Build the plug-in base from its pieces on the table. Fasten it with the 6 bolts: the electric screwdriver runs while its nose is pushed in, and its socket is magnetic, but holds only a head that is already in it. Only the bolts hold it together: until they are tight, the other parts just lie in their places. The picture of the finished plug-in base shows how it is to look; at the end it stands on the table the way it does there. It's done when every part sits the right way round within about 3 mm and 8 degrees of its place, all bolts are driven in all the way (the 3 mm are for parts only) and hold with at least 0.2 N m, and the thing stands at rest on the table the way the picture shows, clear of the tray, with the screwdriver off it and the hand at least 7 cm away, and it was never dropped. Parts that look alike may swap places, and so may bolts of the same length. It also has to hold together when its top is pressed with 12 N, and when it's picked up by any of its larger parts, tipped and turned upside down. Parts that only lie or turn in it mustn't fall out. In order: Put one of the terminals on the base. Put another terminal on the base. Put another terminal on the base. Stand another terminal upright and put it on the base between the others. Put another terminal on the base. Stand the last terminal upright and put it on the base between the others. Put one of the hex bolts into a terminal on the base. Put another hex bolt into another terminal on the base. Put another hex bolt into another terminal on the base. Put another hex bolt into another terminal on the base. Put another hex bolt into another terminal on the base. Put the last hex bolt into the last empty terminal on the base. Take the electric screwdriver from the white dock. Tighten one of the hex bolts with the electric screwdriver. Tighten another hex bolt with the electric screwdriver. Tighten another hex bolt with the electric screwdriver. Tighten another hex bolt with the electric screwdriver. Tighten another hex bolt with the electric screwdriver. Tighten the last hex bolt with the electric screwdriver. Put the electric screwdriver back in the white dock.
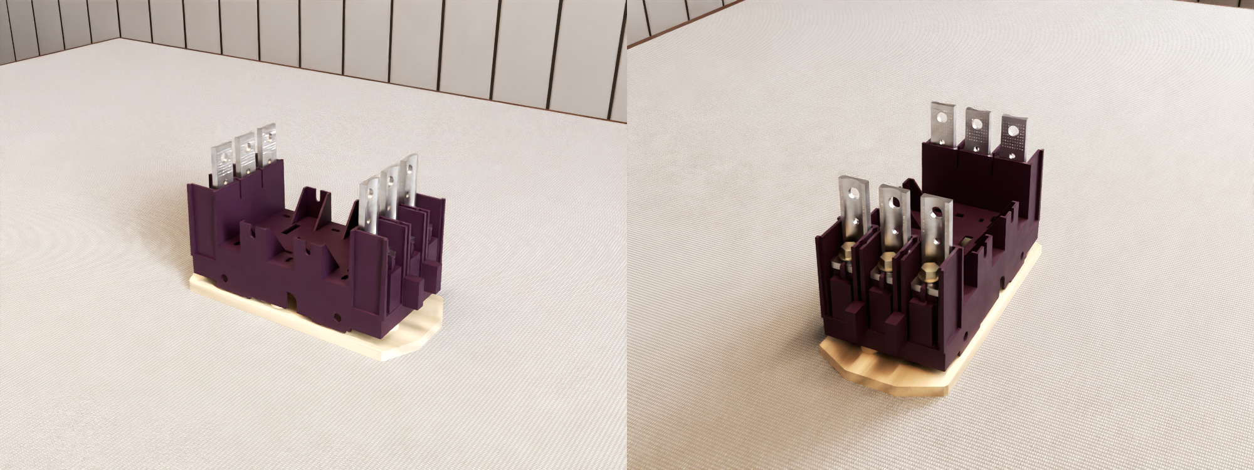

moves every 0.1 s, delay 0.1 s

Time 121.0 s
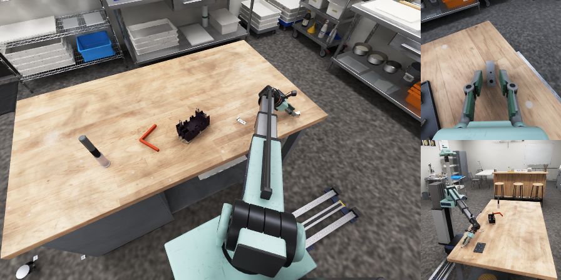C555 R624719460581559500500500400034e572679437

R500505500
R500504500
R500504500
R500504500
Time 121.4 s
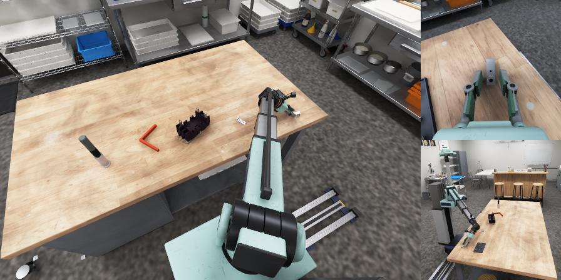C555 R624721460581559501502500400034e572680436

R501503500
R501503500
R500500500
hold
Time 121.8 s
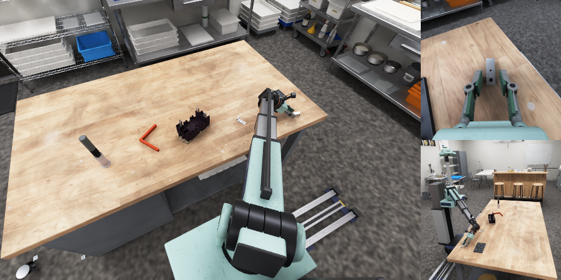C555 R624722460581558502502500400034e572681436

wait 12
R500500500500500500466
hold
hold
hold
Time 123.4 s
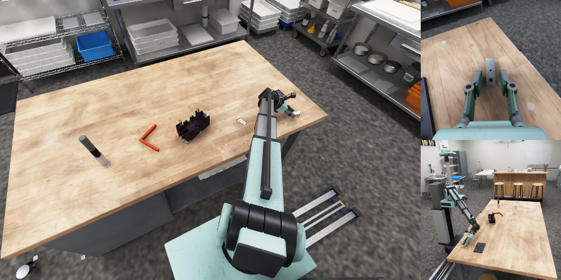C555 R624722460581559502502500400029e572680436

R501501500
hold
R501500500
R501498500
R501495500500500501500
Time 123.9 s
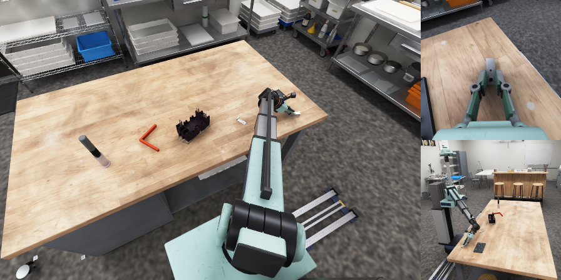C555 R624722460581559502502500400017e572680436

R500491500500501503500
R500489500500503506500
R501489500500504511500
R502491500500506515500
